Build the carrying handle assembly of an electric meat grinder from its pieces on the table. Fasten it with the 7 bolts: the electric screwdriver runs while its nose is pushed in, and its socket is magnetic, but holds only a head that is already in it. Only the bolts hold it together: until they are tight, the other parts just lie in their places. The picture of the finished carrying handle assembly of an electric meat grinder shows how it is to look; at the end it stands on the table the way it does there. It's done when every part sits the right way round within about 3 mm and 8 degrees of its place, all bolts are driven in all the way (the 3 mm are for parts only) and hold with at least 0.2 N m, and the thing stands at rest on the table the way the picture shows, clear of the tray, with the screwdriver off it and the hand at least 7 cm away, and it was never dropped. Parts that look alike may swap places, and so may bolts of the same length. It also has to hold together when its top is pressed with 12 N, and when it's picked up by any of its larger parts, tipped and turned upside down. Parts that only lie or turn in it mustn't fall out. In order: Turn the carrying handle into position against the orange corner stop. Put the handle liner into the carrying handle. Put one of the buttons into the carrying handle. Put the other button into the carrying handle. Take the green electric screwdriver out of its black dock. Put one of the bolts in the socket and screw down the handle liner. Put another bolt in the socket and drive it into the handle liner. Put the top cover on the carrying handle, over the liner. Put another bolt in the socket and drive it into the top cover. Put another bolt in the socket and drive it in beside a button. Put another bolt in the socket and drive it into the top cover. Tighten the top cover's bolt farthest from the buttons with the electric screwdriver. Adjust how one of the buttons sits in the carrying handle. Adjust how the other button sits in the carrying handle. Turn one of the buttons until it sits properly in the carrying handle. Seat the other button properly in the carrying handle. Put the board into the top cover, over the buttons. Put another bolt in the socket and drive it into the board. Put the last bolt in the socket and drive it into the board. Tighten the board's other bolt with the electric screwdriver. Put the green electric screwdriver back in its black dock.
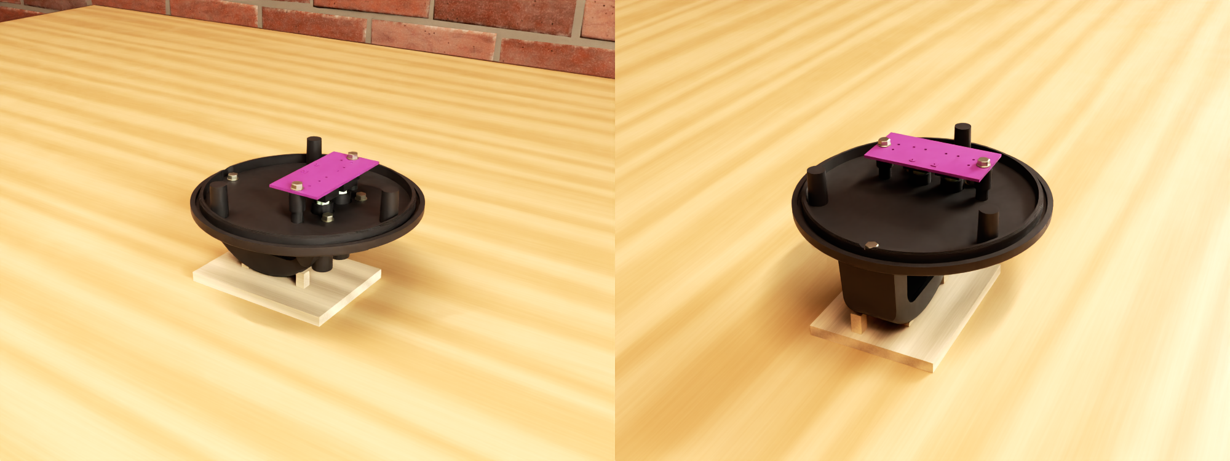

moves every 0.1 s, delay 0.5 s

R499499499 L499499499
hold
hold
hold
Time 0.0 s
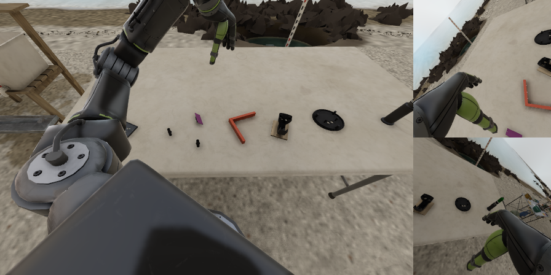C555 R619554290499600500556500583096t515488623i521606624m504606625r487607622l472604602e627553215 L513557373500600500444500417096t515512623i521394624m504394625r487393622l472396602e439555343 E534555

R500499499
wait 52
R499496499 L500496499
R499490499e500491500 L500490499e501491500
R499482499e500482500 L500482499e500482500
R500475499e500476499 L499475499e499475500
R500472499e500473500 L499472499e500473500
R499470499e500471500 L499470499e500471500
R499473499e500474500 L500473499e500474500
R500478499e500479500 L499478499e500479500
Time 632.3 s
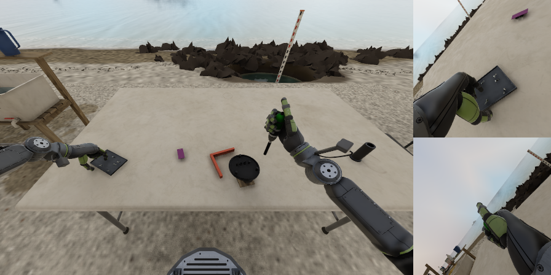C545 R544570344407482532535482592000t565595580i522545580m505536570r489533567l471547575e617602243 L376639348500600500451500413030t515485624i515424625m506456574r490460566l479461560e371561261 E500545

Lt500495500i500505500
Lt500495500i500505500
Lt500495500i500505500
Lt500495500i500505500
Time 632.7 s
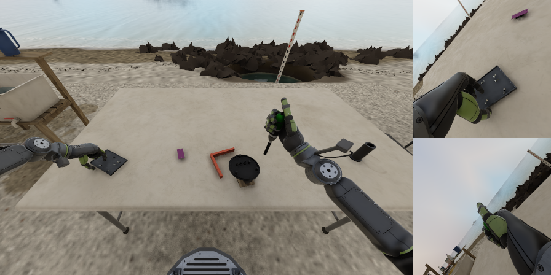C545 R544570344407482532535482592000t565595580i522545580m505536570r489533567l471547575e617602243 L376639348500600500451500413022t515480624i515430625m506457574r490460566l479461560e371561261 E500545

L501500499500501500500t500495500i500505500
L501502499t500495500i500506500
L501502499t500495500i500506500
L500502500t500495500
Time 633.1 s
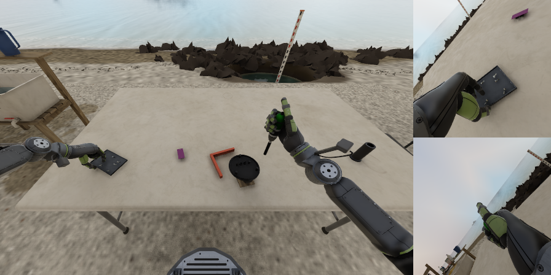C545 R544570344407482532535482592000t565595580i522545580m505536570r489533567l471547575e617602243 L376639348500600500451500413014t515475625i516435626m506457574r490460566l479461560e371561261 E500545

L501502500t500495500
L501501499t500499500
Lt500494498i501505498m500500499r500500499l500500499
Lt500496500i500500499m501500500r499500500l500499500
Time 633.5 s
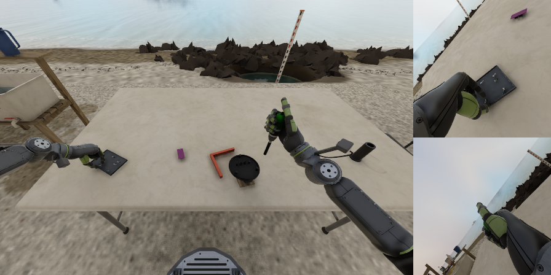C545 R544570344407482532535482592000t565595580i522545580m505536570r489533567l471547575e617602243 L376640348500600499450500413004t515469625i516442626m506456574r490460566l479461560e371561261 E500545

Lt500495500i500499500
Lr500500501l500500501
Lt500495499
hold
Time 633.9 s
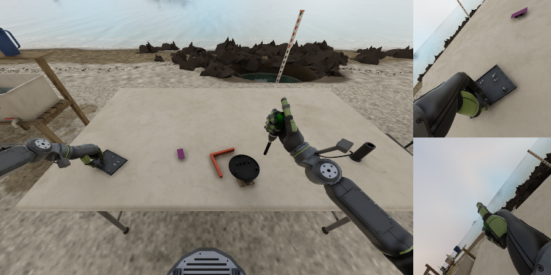C545 R544570344407482532535482592000t565595580i522545580m505536570r489533567l471547575e617602243 L375641348500600500450500413000t515466625i516445625m506456574r490460566l479461559e371562262 E500545

L502500500t500495498m499500500
L503500502t500494498
L504499504
L505499506
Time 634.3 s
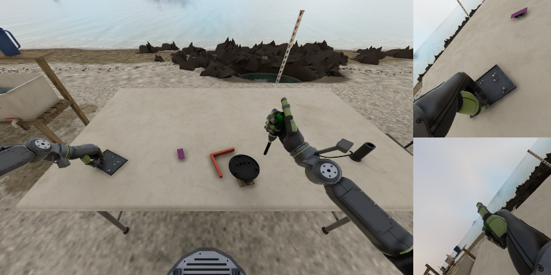C545 R544570344407482532535482592000t565595580i522545580m505536570r489533567l471547575e617602244 L375640348500600500450500413000t515464625i516444625m507456574r490460566l479461560e371561262 E500545

L504499506t500499500
L504498505t500503501
L504498504
L503497503
L502495502
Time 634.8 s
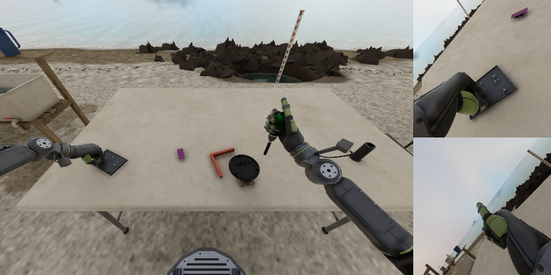C545 R544570344407482532535482592000t565595580i522545580m505536570r489533567l471547575e617602244 L377640350500600499450500413000t515459624i516444625m506457574r490460566l479461560e372562263 E500545

L501490501
L499481502e498490499
Re499502499 L497473503t500504500i499496500
Re495503498 L495468505
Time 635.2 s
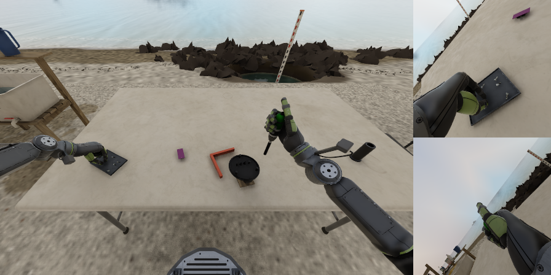C545 R544570344407482532535482592000t565595580i522545580m505536570r489533567l471547575e617602243 L378640352500600499450500413000t515462624i516444625m506456574r490460566l479461560e373562265 E500545

Re492504496 L494470506
Re491505496 L496483503
Re491505496
Re492505496
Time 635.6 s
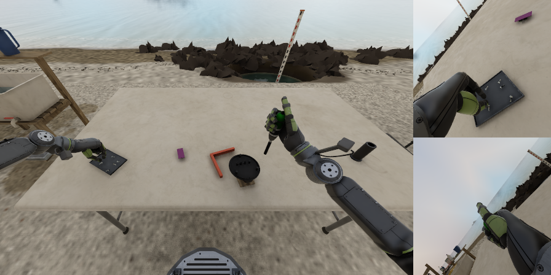C544 R542568345407482532535483592000t565595580i522545580m505536570r489533567l471547575e616599245 L375631355500600500450500414000t515463624i516444625m506456574r490460566l479461560e370556267 E500545

Re492505496
hold
hold
hold
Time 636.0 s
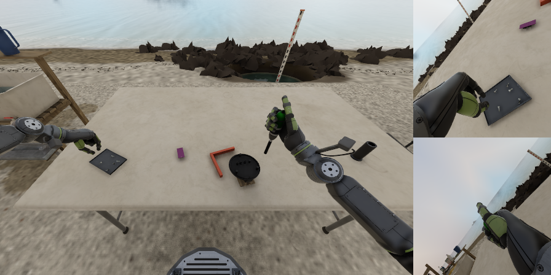C544 R541566345407482532535482592000t565595580i522545580m505536570r489533567l471547575e616598245 L373623357500600499450500414002t515466624i516441625m506456574r490460566l479461560e370553267 E500545

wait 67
Lt500501500i500498501
Lt500508502i499489503
Lt500524503i499473503
Lt500537500i499462498
Lt500536497i500466495
Lt501525495
hold
Lt500505499
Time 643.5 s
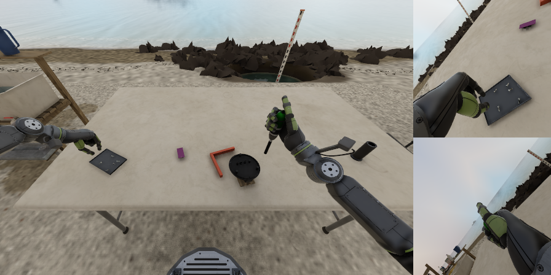C544 R542566345407482532535482592000t565595580i522545580m505536570r489533567l471547575e616598245 L373623357500600500450500414017t515475627i515429628m506456574r490460566l479461560e370553267 E500545

hold
hold
Lt500496501i500501500
L501497499500499500500t500484501i500511500
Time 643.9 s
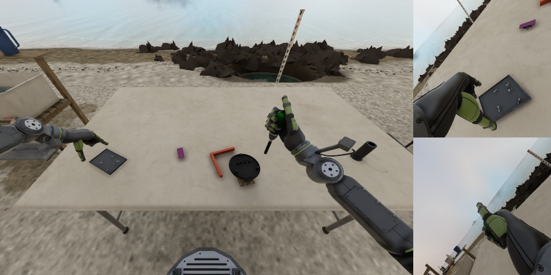C544 R542566345407482532535482592000t565595580i522545580m505536570r489533567l471547575e616598245 L373623357500600500450500414068t515511623i515400625m506456574r490460566l479461560e370553267 E500545

L500496499500498500500t500483499
L499495498500496499500t500486495
L499496497500492499500t500489489i500508488
L498499497500488498500t501489485i501511482
L498501497499484497500t501488488i501510484
L497504496499481497500t501488493i501509492
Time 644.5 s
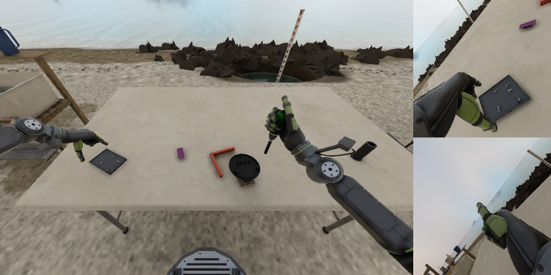C544 R542566345407482532535482592000t565595580i522545580m505536570r489533567l471547575e616598245 L373622357501600499450500413056t515503624i515407627m506456574r490460566l479461560e370553267 E500545

L497505495500480497500t501491497i501510498
L497506495500479497500t501488499i501512500
L497506495500479497500t501493499i502512500
L497506496500479497500i501505500
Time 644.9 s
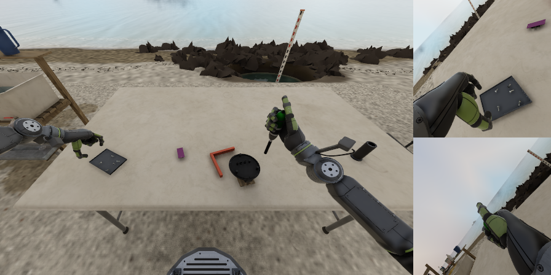C544 R542566345407482532535482592000t565595580i522545580m505536570r489533567l471547575e616598245 L373622356503600499463500407032t516486611i516421612m506456574r490460566l479461560e368552263 E500545

L496506496500479497500t500496500i500505500
L496505496500479497500t500498501i500501500
L497505495501479497500t500501499i501507498m500500499r500500498l500500499
L497506495501479497500t501495496i503513494m500500497r500500497l500500497
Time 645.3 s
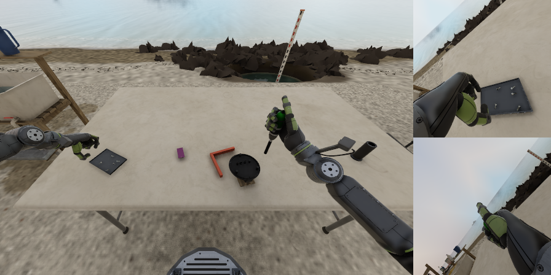C544 R542566345407482532535482592000t565595580i522545580m505536570r489533567l471547575e616598245 L371625355508600500493500400012t517472606i517433608m506457574r490460566l479461560e367552259 E500545

L497508495501480497500t501489494i503515492r500500497e500499500
L498508496501483497500t501490496i501508496m501500497r500500497l501500497
L498507497501487498500t499502503i498491505m500500503r500500502l500500502
L499507498501492499500m500500502r500500502l500500502
